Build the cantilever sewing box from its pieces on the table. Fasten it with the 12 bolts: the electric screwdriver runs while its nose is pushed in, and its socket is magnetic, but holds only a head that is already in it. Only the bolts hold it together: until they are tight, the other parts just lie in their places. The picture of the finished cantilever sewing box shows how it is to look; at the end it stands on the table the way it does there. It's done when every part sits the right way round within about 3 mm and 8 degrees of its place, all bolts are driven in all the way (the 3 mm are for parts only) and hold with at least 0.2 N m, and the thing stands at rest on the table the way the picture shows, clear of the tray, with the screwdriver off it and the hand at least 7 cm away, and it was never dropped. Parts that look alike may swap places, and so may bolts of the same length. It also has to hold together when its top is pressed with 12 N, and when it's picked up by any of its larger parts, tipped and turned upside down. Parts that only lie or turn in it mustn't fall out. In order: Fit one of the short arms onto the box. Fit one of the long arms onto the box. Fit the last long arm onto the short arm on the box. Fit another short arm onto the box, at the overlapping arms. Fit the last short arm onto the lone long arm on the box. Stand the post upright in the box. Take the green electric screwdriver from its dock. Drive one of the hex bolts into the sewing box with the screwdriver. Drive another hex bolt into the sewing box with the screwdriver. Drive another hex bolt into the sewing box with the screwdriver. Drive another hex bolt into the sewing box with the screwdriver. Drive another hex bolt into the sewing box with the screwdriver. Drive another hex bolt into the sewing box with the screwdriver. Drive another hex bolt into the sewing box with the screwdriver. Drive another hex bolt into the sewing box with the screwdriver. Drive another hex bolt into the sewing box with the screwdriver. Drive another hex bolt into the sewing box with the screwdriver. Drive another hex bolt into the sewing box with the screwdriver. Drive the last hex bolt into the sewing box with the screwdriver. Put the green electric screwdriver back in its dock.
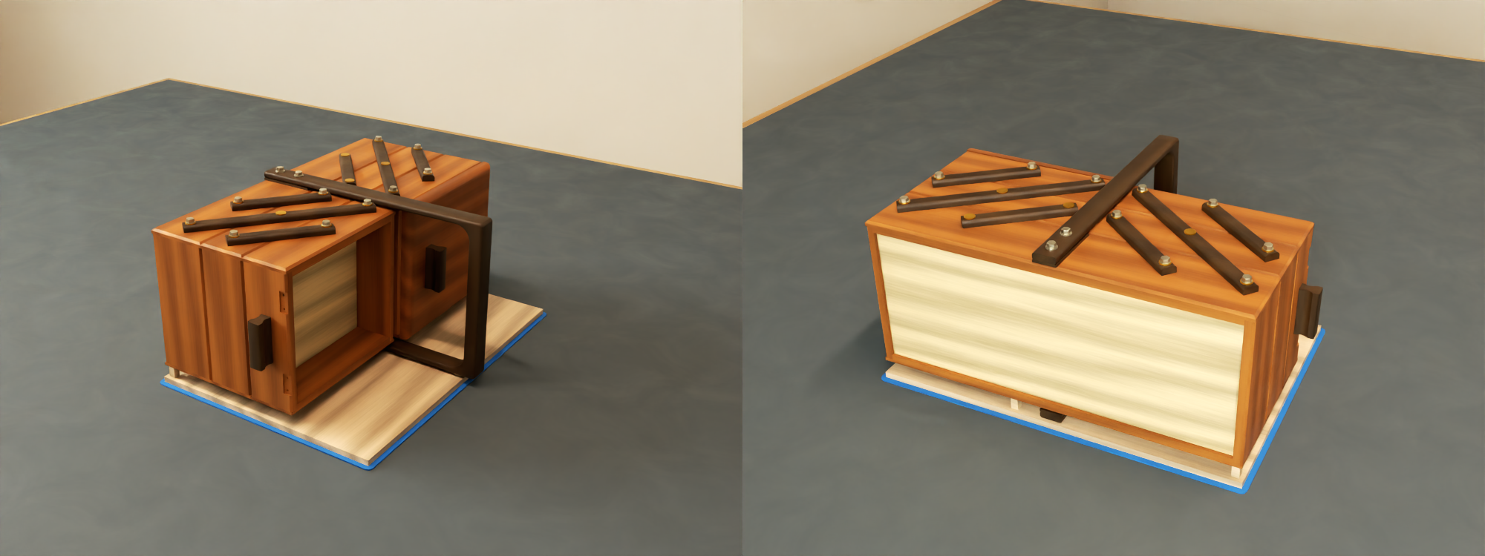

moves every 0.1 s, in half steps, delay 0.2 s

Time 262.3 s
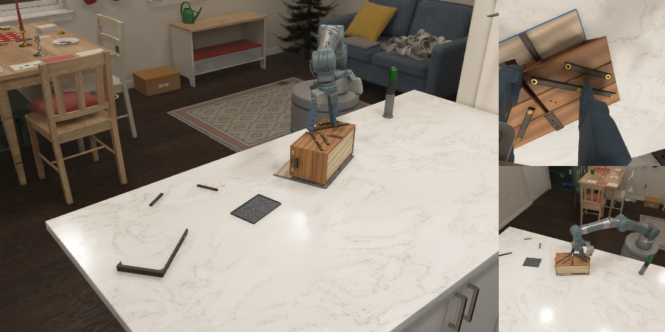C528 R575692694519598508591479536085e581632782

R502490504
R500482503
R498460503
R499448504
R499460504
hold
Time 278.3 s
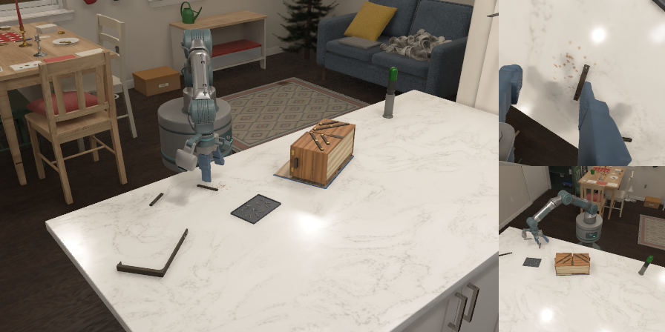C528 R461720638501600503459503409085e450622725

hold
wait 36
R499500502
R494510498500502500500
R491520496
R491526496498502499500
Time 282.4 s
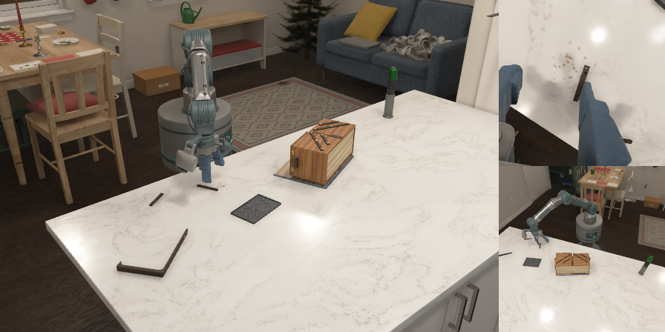C528 R461720638501600503460503409085e450623725

R494526498498502499500
R496522502
R498514503500498500500
R503504510500492500500
R505498516500484500500
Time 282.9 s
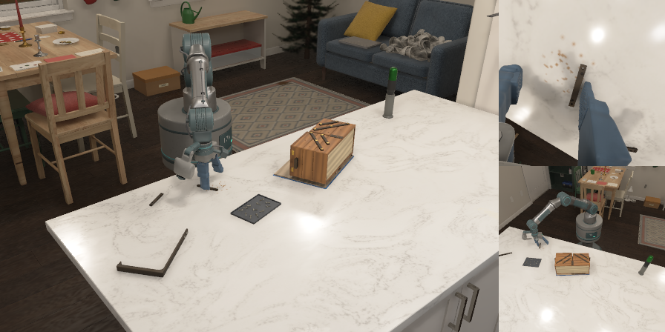C528 R460727637501600503458503409085e449626723

R507496520500474500500
R506496519500466500500
R506496519500460500500
R505496521498460499500
R503496522498460499500
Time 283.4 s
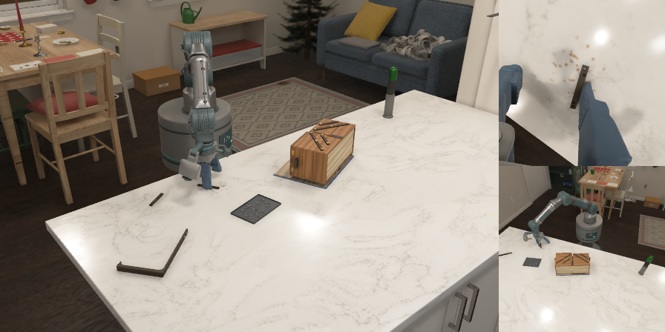C528 R461728640501600503477503403085e450623725

R501498523500462500500
R499498524500464500500
R498496526500472500500
R497496528500484500500
R496496529
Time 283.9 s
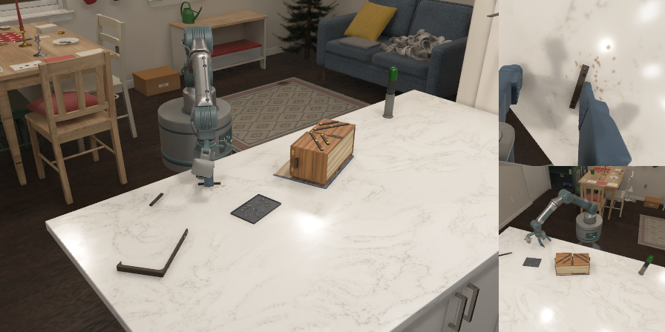C528 R462728645500600503511502401085e450618728

R495498531
R495498531
R495496531
R496496529
R495496531
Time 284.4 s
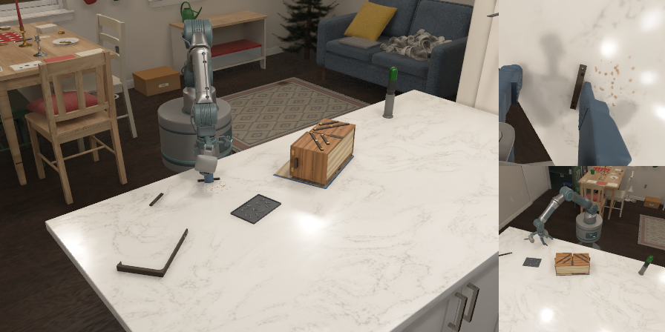C528 R461728652500600503516503401085e450613732

R495498531
R495498531
R495496531
R495496531
R495496531
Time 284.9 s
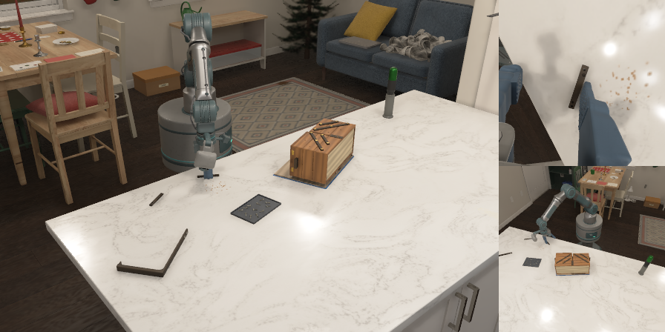C528 R460727659500600503515503401085e449608736

R495498531
R495498531
R495496531
R494496528500506500500
R495498526500518500500
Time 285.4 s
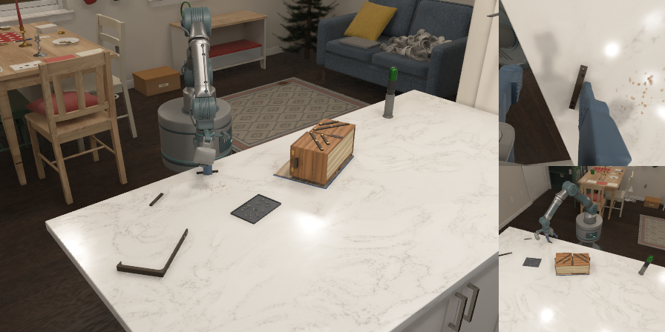C528 R459727667500600503515503401085e449604741

R496498522500530500500
R497498520500536500500
R497496518500532500500
R499496512500518500500
hold
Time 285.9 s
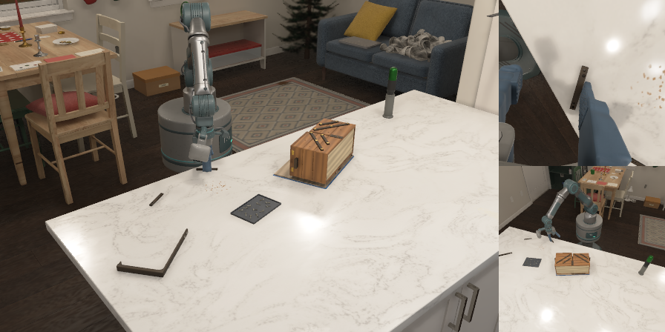C528 R458728672500600502495502400085e448601744

hold
hold
hold
hold
hold
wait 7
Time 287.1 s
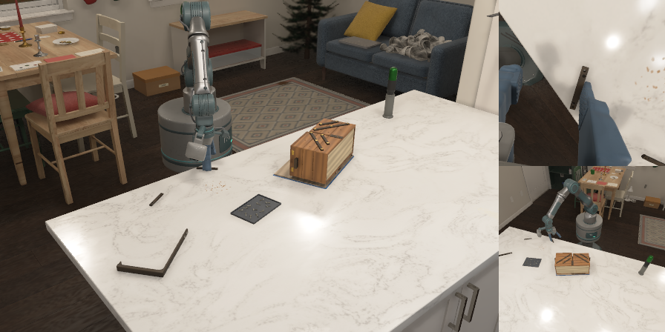C528 R458727673500600502490502401085e448601744

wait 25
R499498504500504500500
R498498509500514500500
R499496514500524500500
R501496518500530500500
R501498518500532500500
R503498517500534500500
R504498518500534500500
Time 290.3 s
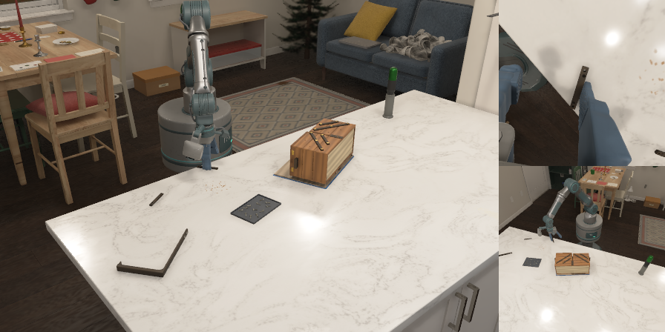C528 R458727676501600503473503404085e448600745

R506496519500534500500
R505496516500532500500
R505498516500530500500
R505498514500524500500
hold
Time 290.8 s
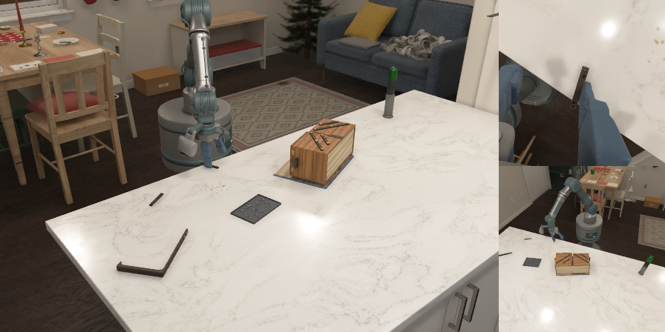C528 R459727679501600502446502416085e448598748

hold
hold
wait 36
R501498506
R505498511
R505496516
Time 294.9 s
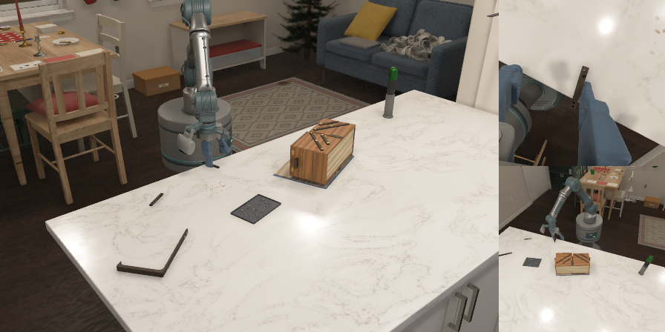C528 R460727681501600502440502420085e449597748

R505496516
R505496516
R507498518
R504498515
R501498508
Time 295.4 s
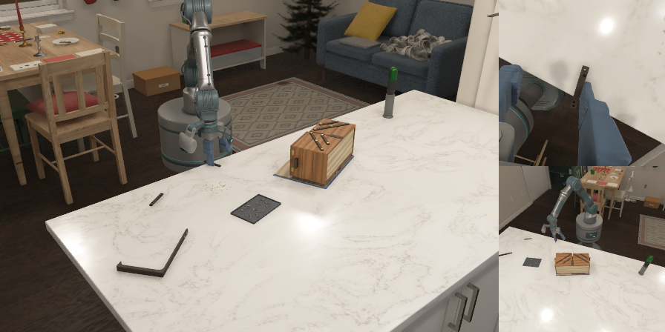C528 R461727684501600502440502420085e449596750

hold
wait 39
R498496499
R497490498498498499500
R496478499500494497500
R495472504502484497460
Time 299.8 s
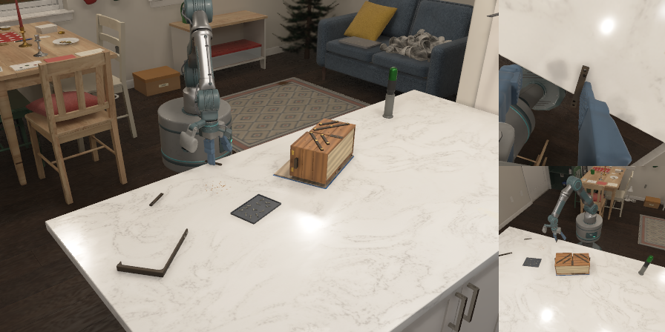C528 R462727685501600502440502420085e449596751

R494478505505470496460
R492488507506458495460
R492492507507448490473
R492492507508444489500
R492492507508440486500
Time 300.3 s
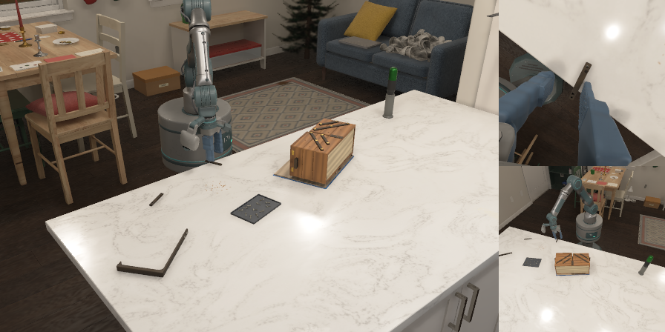C528 R460723685504600506460507409045e447595751

R492492507507440483500
R491492508506440482500
R492494507505440479500
R495494506504440478500
R494494505502440477500
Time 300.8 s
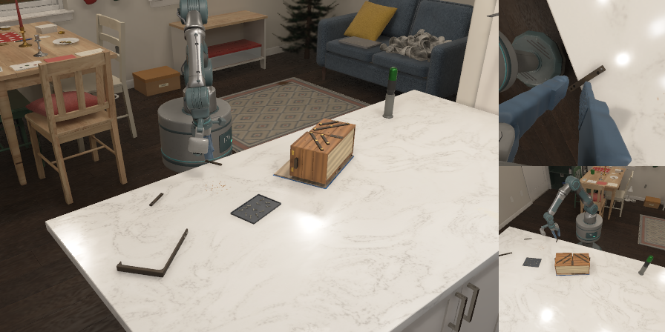C528 R459722687512598517513515402024e444597748

R492492507501442476500
R492494507500442473500
R492494507499444472500
R494494508498444469500
R492494507496444468500
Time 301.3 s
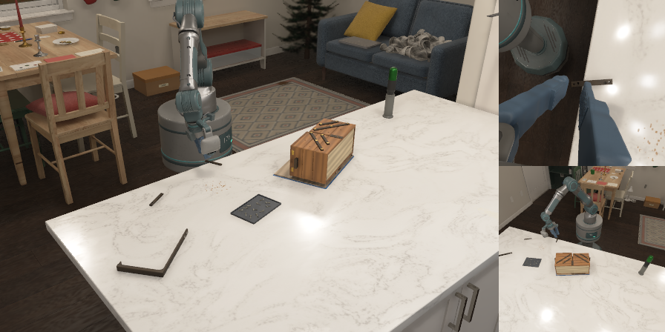C528 R458721688521594527563508423024e441600744

R492494507495446466500
R494494505492448467500
R494494508492448464500
R494494508490448463500
R494492505488450462500
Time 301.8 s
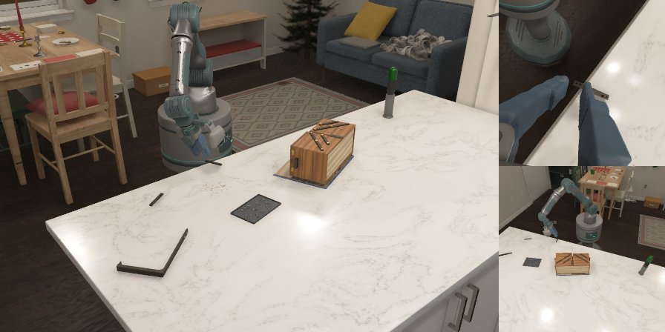C528 R456720689532588535590483460024e437604740

R494492505487452461500
R495494506485454459500
R492494507482456460500
R494494508481456459500
R494494505481458459500
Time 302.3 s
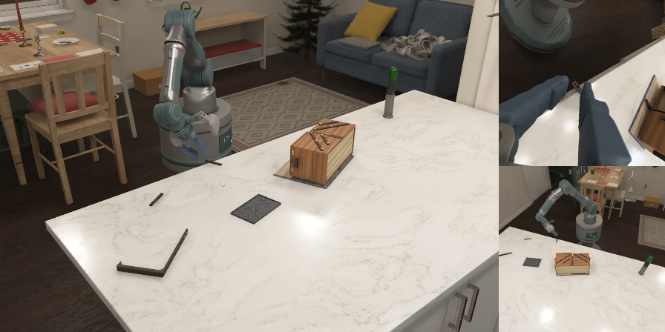C528 R455718690544579542586450503024e432608736

R494496505481464461500
R494498505483470465500
R492504507486478472500
R493518502491486481500
R494522501497492490500
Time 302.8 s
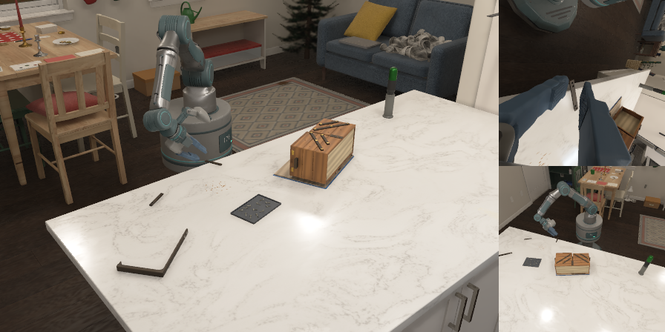C528 R453718691555569546559428538024e427612733

hold
R498502503
hold
hold
hold
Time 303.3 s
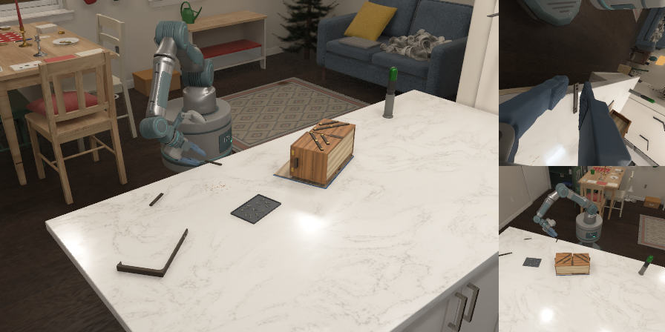C528 R452721691557567548552426542024e426615731

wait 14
R500498503
R508504506
R516514512498502499500
R524522518
R526526522
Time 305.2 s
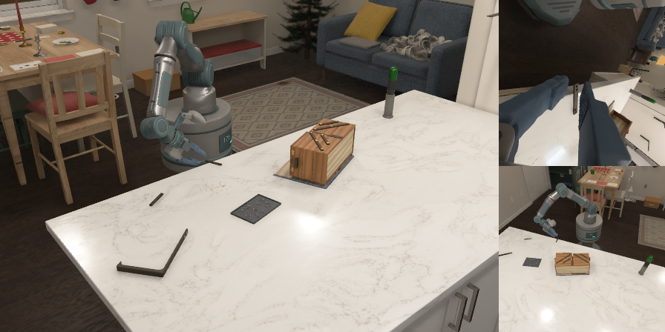C528 R454723692557567547552426542024e427615731

R523522519
R515518516500500500496
R507508510
hold
hold
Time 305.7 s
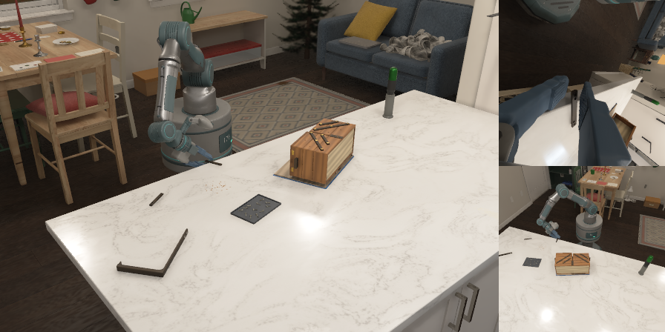C528 R459729696558567547552426542018e429616730

R499496502498500499497
hold
R499498502500500500497
hold
hold
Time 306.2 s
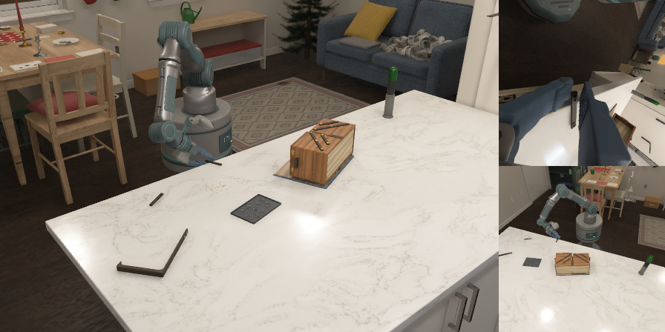C528 R459729696558567546552426542012e429616730

R499496502500500500497
R499496502500500500495
hold
R500498503500500500497
hold
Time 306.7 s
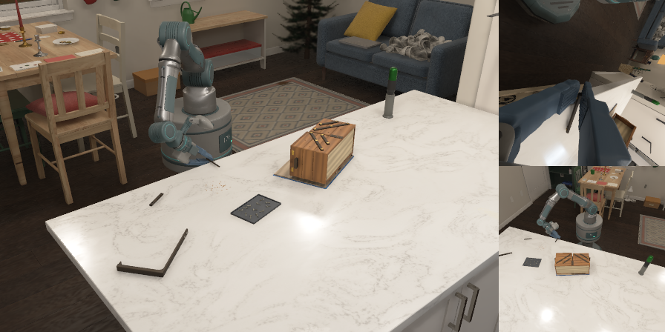C528 R459728696558567547552426542006e429616730

hold
R499498502498500499506
hold
hold
hold
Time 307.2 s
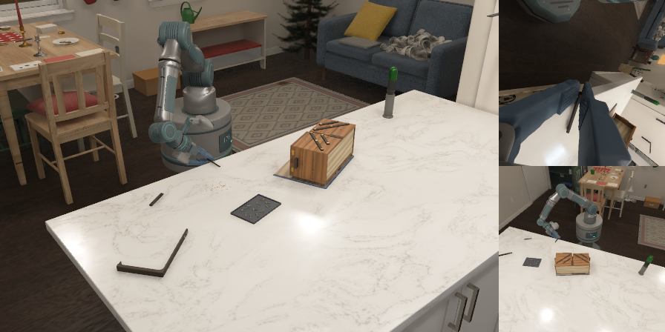C528 R459729696558567546552426542005e429616730

hold
hold
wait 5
R498498503499500502500
R499498502494498508500
R497500500487496518500
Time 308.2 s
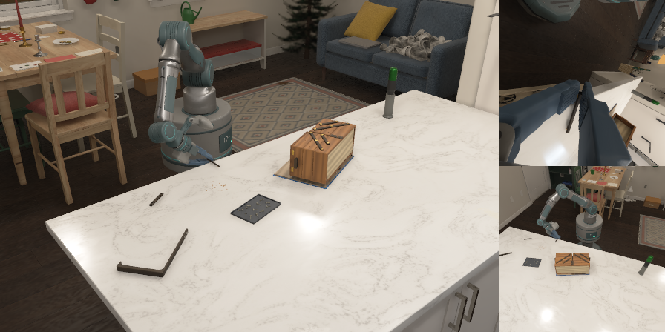C528 R459729696558567546552426542006e429616730

R496500499477496528500
R496500499471494533500
R494500498468494536500
R494502498468494536500
R492502497467494538500
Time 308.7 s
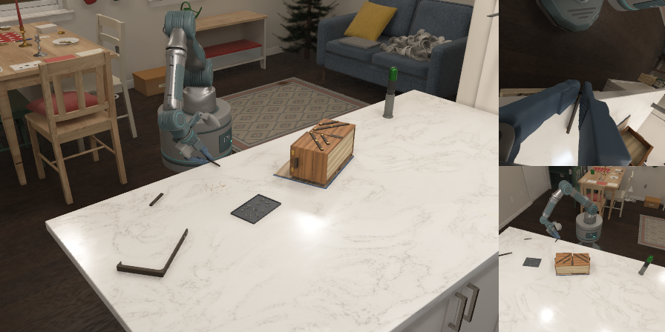C528 R458729695539586533565449557006e436605739

R492500497467492538500
R491500496466492537500
R491500496466494537500
R491500496464494536500
R494498495464494536500
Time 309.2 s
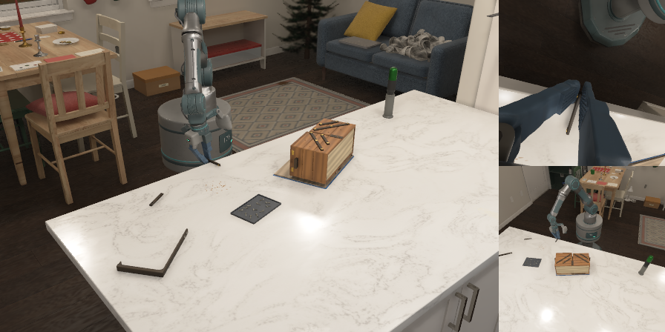C528 R456731694507599507571490570006e445595751

R494498495465494534500
R494498498469494532500
R494498498469494529500
R494498495469494529500
R494498495469494529500
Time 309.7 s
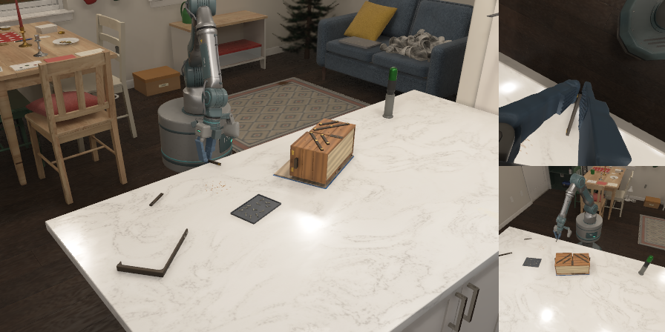C528 R455731693479595478564530570006e453591759

R495498494468494531500
R495500494466494530500
R495498494468494526500
R496498495473496520500
R497498498483498513500
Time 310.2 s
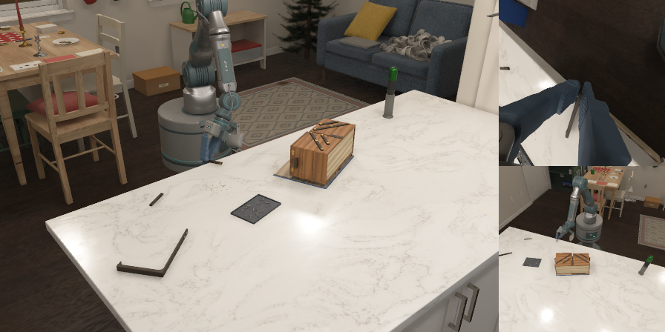C528 R454731691460577451549563560006e464594757

R497498500494500505514
R497498500499500502503
hold
R496498502
hold
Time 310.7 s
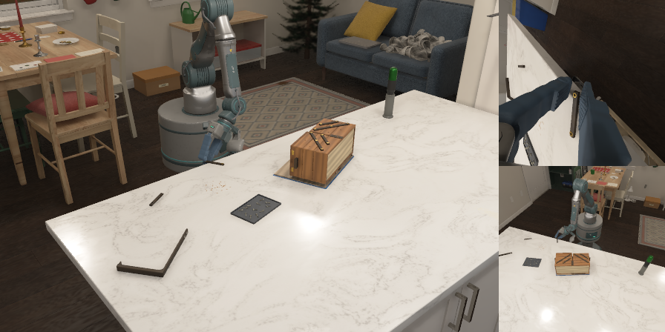C528 R454731690456571445545570555009e467596756

hold
hold
hold
hold
hold
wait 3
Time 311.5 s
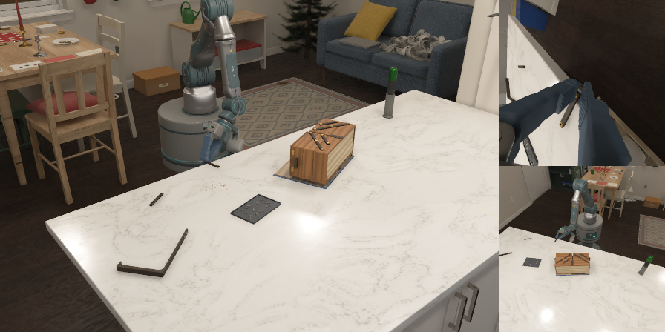C528 R454731690456571445545570555008e467596756

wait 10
R500498503500500500520
R504494508
R511488515
R519478524
R523468529
R522464531
R520464530
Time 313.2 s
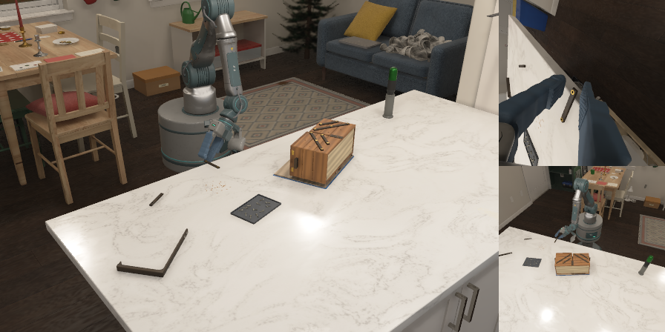C528 R457728693456571445545570555028e468593761

R515462516504504498500
R509460504505508496540
R503468492509518492540
R503482492511530488540
R505490489515540483540
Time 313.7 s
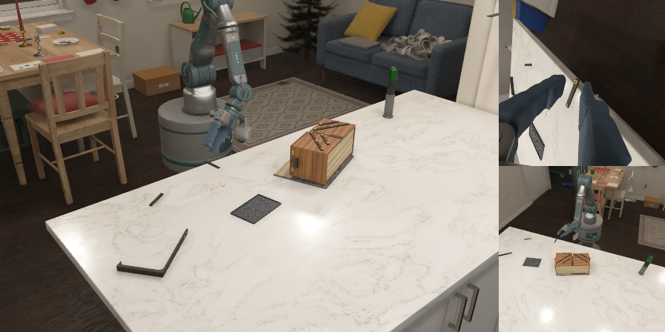C528 R461719698455573449548568555029e465588769

R509492492518544479515
R510492490517548473500
R512494491516552472500
R513496489512554469500
R515498486511554468500
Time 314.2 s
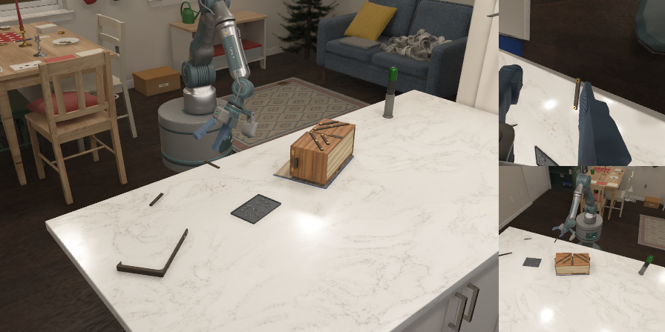C528 R463717695456587476577550540085e462589765

R515496483506554468500
R515494483505554466500
R515494483500554466500
R517496483498554466500
R519498481494552468500
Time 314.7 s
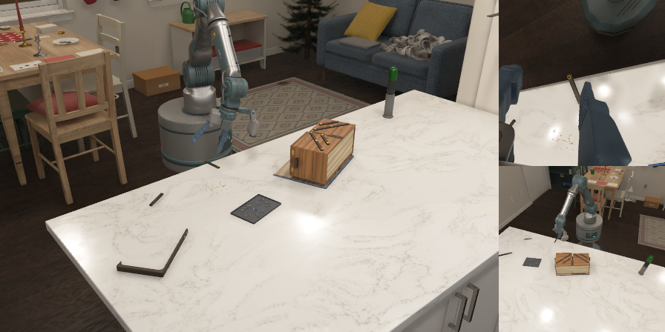C528 R467717690477597500597523500085e457592758

R517496480491552468500
R514496481488552469500
R514498481487550471500
R511502481486544475500
R510506483487538481500
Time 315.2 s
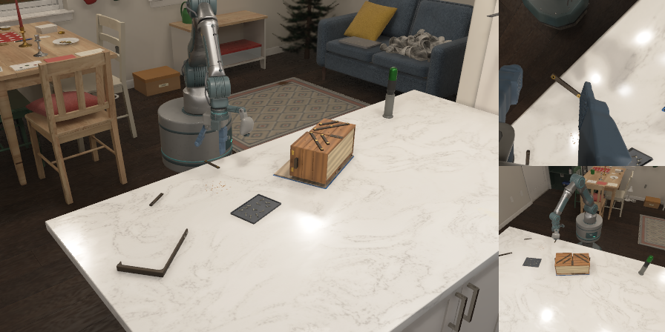C528 R471716685504600497589495455085e451591758

R505516486489526487500
R503526492493514492500
R501522498
R500508500498502499500
hold
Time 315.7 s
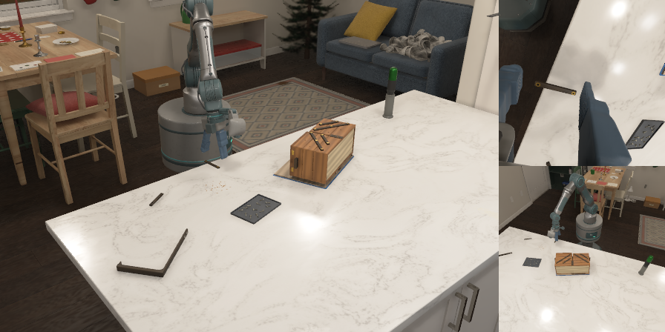C528 R473721681515598487574480436085e450592757

hold
hold
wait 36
R497500500
R495500496498502499500
R495502494
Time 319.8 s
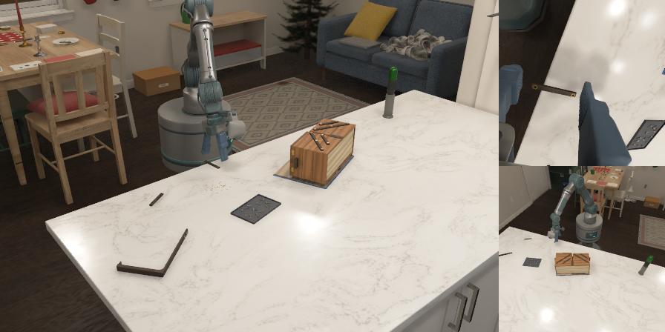C528 R473722681516598486574479436085e450592757

R495502494498504499500
R495502494498504499500
R493502492498504499500
R493502492
R492502494498504499500
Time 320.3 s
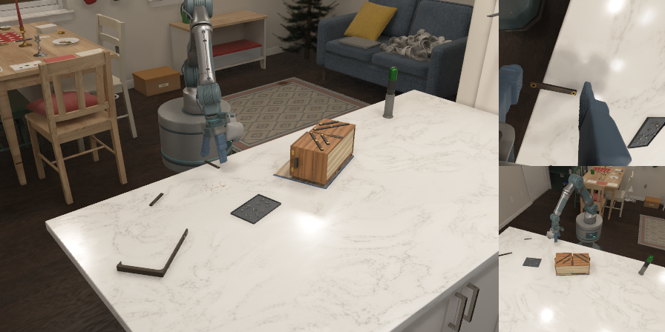C528 R472723679516597485571478434085e449593755

R494502495
R494502495498504499500
R494502495500504497500
R492500494
R494502495498502499500
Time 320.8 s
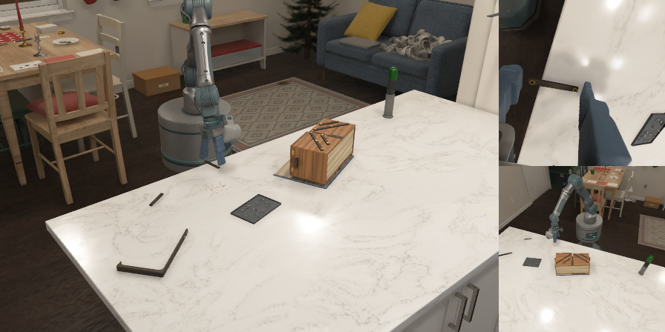C528 R471724677517597484569476432085e448594754

R497504498
R498508503
R498506503
R498506503
R499506502
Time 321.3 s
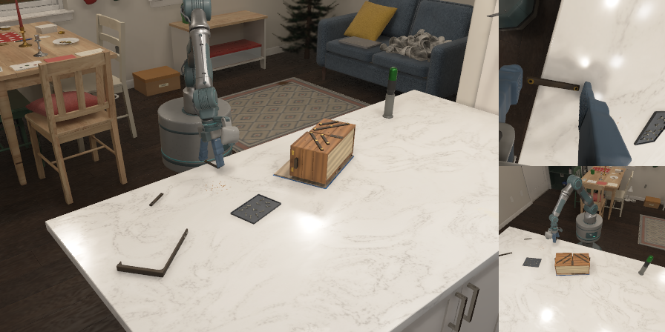C528 R470726676517597483568476431085e448594752

R499506502
R500504500
R499502502
R499502502
R499504502
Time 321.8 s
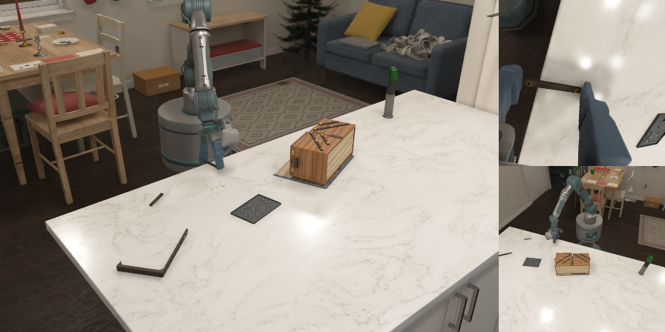C528 R470728676517597483568476431085e448595751

R499498502
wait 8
R504496498
R508496493
R509496492
R508496493
